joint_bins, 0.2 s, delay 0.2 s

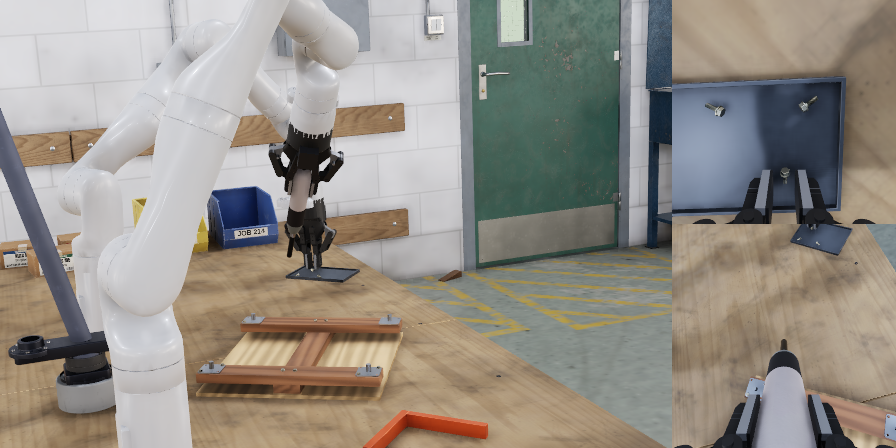R joints 8 27 -43 92 -11 43 35, 411 107 300, 0 58 -82, 95 -25 -18, 32. L joints -30 51 -6 81 8 47 158, 572 585 34, 3 2 -100, -68 73 -1, 15. Camera -75 -1509 584, 31 93 -21, 94 -33 -5

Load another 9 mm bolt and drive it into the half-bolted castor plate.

128 128 128 128 128 128 128 0 128 128 128 126 128 129 128 44
